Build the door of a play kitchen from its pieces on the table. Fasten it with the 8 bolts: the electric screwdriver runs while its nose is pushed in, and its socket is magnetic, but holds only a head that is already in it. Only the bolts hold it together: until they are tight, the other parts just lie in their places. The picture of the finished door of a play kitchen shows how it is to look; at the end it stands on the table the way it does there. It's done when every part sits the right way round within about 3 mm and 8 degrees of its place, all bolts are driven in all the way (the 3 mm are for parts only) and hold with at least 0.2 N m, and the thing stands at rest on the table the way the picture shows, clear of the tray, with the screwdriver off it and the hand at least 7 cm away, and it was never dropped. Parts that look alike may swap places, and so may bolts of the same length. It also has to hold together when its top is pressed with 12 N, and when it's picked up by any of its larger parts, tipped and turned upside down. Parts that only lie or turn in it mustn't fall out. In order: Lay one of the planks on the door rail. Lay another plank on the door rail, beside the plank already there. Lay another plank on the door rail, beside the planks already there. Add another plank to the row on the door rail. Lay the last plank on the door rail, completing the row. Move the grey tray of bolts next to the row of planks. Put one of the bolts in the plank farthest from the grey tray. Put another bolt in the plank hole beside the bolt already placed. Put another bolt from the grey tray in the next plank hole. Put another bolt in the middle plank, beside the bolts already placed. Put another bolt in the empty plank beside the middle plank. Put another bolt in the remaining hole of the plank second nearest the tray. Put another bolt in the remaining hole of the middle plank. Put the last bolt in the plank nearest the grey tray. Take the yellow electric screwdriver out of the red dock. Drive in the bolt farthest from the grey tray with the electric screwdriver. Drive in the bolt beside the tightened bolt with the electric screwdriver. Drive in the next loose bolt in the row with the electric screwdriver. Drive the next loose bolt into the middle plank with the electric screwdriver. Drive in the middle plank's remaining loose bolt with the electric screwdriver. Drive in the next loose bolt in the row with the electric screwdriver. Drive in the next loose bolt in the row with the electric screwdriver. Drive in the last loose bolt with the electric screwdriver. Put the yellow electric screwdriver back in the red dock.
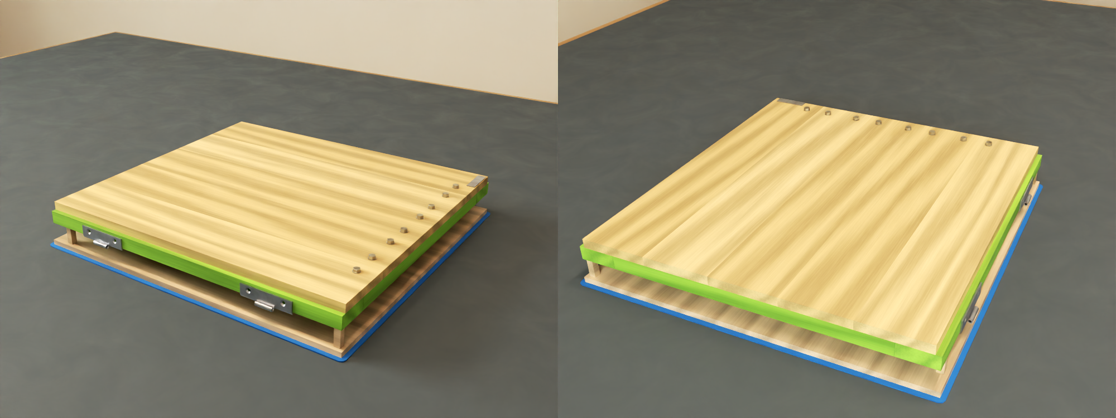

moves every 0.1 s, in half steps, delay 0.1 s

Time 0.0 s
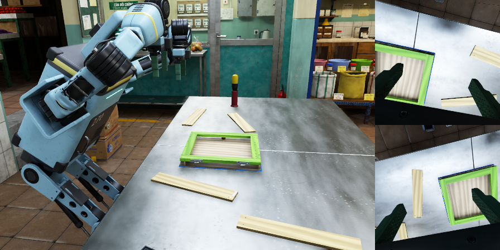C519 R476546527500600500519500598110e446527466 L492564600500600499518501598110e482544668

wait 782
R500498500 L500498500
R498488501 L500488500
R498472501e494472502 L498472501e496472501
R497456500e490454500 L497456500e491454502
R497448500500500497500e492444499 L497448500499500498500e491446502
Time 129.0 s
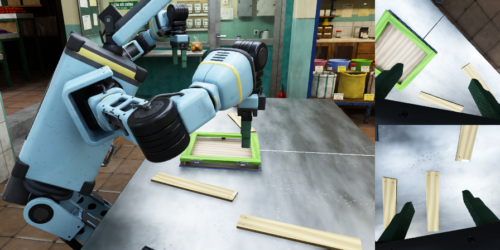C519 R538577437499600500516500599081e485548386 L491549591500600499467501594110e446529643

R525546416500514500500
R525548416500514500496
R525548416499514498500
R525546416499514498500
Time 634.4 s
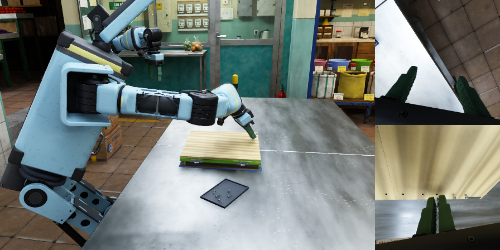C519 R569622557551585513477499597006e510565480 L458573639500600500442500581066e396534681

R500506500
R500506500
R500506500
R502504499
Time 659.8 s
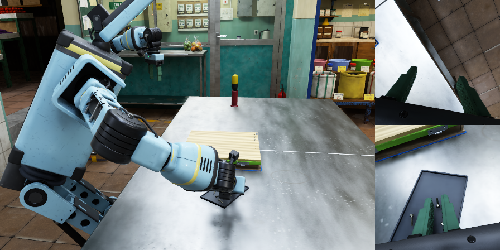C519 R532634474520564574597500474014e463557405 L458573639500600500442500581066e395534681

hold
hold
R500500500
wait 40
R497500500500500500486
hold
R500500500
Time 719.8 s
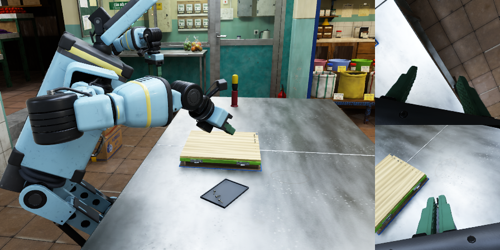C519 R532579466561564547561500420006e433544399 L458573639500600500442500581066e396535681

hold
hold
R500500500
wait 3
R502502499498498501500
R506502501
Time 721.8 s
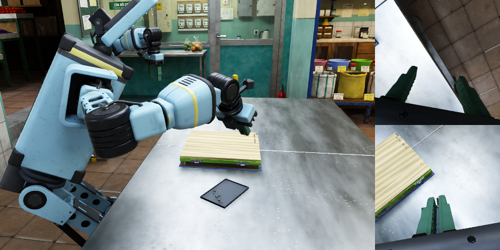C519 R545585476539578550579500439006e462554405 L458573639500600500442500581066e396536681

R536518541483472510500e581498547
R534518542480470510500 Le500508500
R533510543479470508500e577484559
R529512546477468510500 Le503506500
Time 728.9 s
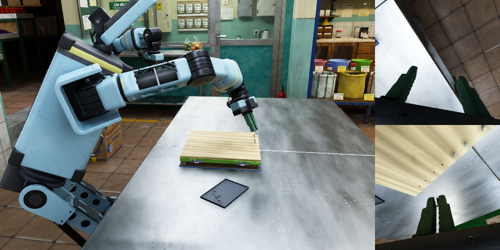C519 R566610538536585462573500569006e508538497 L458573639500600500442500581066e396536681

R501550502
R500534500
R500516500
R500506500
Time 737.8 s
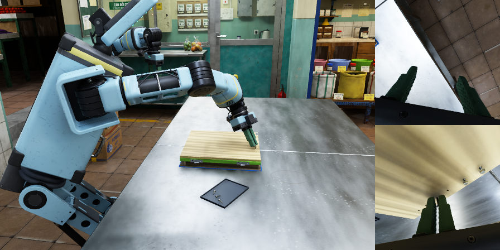C519 R566624538537585462573500569006e509546499 L458573639500600500442500581066e396536681

R500502500
hold
hold
hold
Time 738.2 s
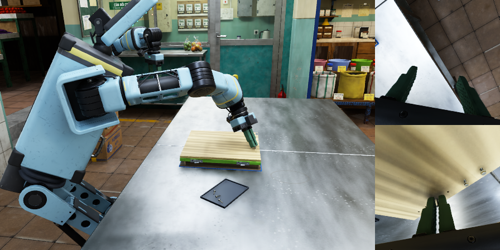C519 R566624538537585462573500569006e509546499 L458573639500600500442500581066e396536681

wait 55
R500500500500500500515
R500500500500500500507
hold
hold
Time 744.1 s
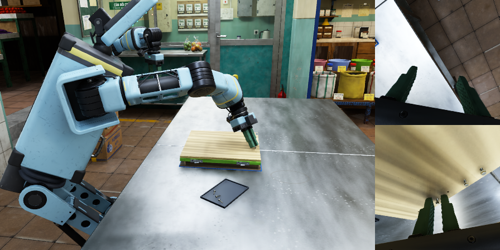C519 R566624538537585462573500569013e509546499 L458573639500600500442500581066e396536681

hold
hold
hold
hold
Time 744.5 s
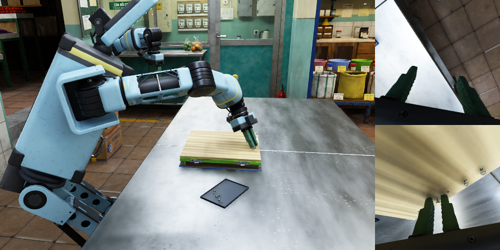C519 R566624538537585462573500569013e509546499 L458573639500600500442500581066e396536681

hold
hold
hold
hold
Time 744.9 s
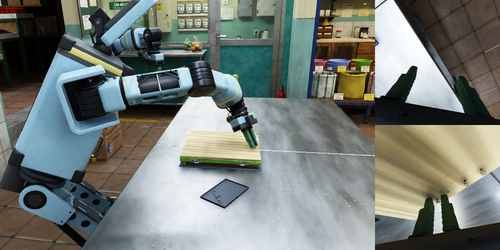C519 R566624538537585462573500569013e509546499 L458573639500600500442500581066e396536681

hold
hold
hold
hold
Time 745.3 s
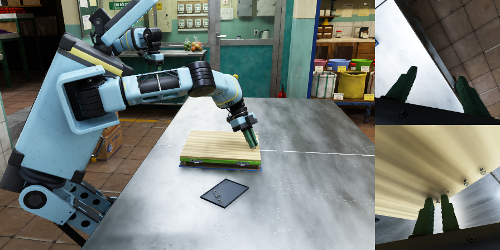C519 R566624538537585462573500569013e509546499 L458573639500600500442500581066e396536681

hold
hold
hold
hold
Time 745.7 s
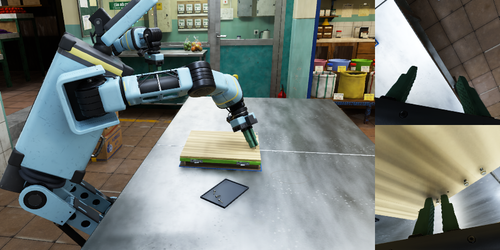C519 R566624538537585462573500569013e509546499 L458573639500600500442500581066e396536681

hold
hold
hold
hold
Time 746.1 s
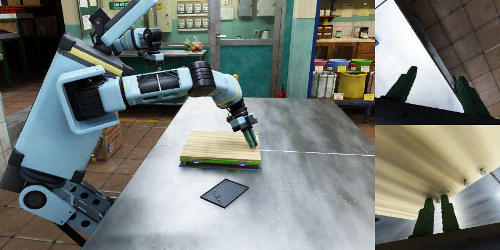C519 R566624538537585462573500569013e509546499 L458573639500600500442500581066e396536681

hold
hold
hold
hold
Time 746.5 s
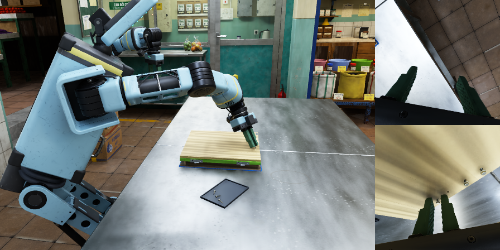C519 R566624538537585462573500569013e509546499 L458573639500600500442500581066e396536681

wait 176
R500498500
R500494500500500500505
R496484495503502498500
R492474489506506495503
R486466475514514489500
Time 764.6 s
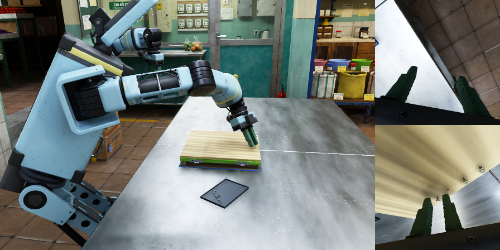C519 R566623538537585462573499569018e509545498 L458573639500600500442500581066e396536681

R477460460525522484500
R467462443536528478500e498462381
R458468431542534476505
R456474425546540475500e478490358
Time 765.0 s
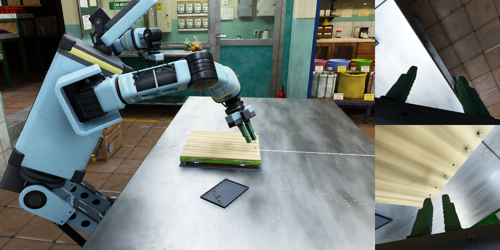C519 R561615529542586472581478555017e509536480 L458573639500600500442500581066e396536681

R453482425549540478503
R452490426551540481500
R453492428552540483500
R452498426554540485500
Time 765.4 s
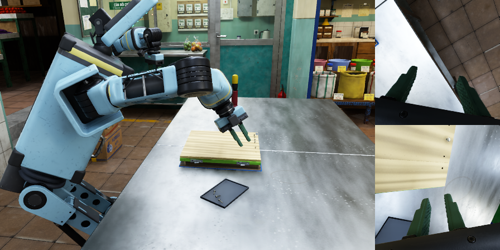C519 R551610513551585490586451516024e503536449 L458573639500600500442500581066e396536681

R452504426554538489500e419544376
R453510425555538493500
R453514425556536495500
R452522423558536497500
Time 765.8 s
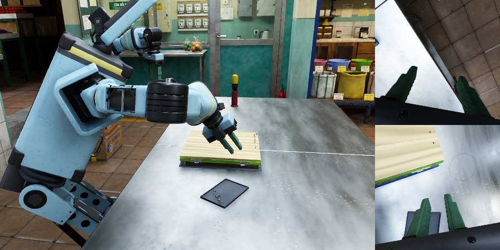C519 R540610497558581509579447469024e485546421 L458573639500600500442500581066e396535681

R452524423557534499500
R453530425558532504500
R455536427556530505500
R458544434549526505500
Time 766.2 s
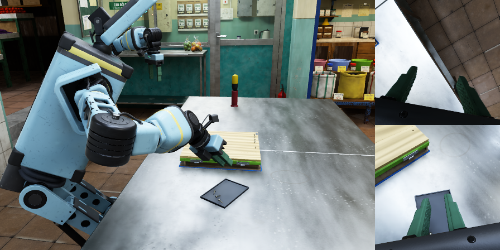C519 R530616480563573527565470431024e454559402 L458573639500600500442500581066e396536681

R467548447542520506500
R479548466529512506500
R488546481517508502500
R496536491
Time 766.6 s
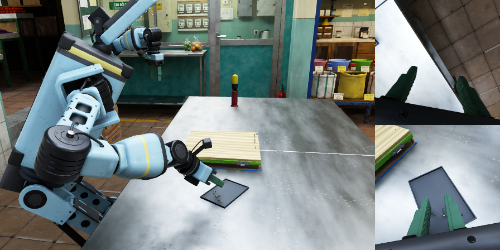C519 R523626468565565539554497416024e433564398 L458573639500600500442500581066e396535681

R500522497
R500510500
hold
R500502500501500502500
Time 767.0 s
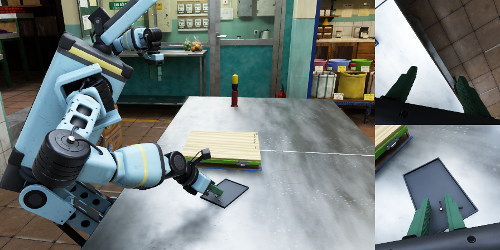C519 R522631467566564540552499415024e433566399 L458573639500600500442500581066e396535681

hold
R500500500
hold
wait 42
R500500500500500500486
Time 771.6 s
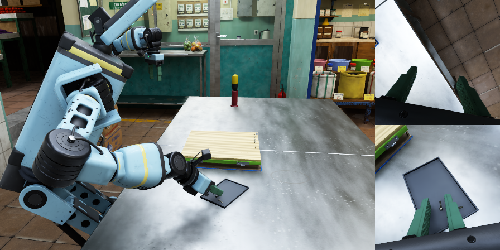C519 R522631467565564540552500415024e433566399 L458573639500600500442500581066e396535681

R500502497
R501506494
R501510494
R500510497
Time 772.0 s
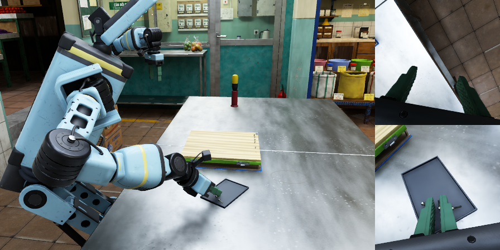C519 R522632467565564540552500415010e433566399 L458573639500600500442500581066e396535681

R499508498
R500508500
R500506500
R500506500
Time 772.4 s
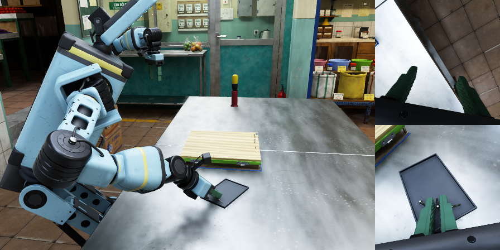C519 R522634466565564540552500415010e433566399 L458573639500600500442500581066e396535681

hold
R500504500
R500500500
hold
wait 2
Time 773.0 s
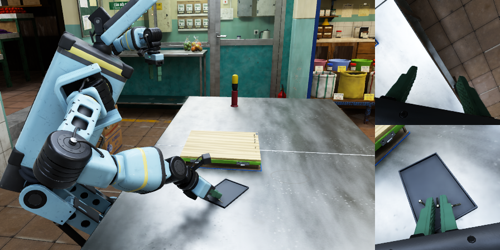C519 R522634466565564540552500415010e433567399 L458573639500600500442500581066e396535681

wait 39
R500500500500500500490
hold
hold
hold
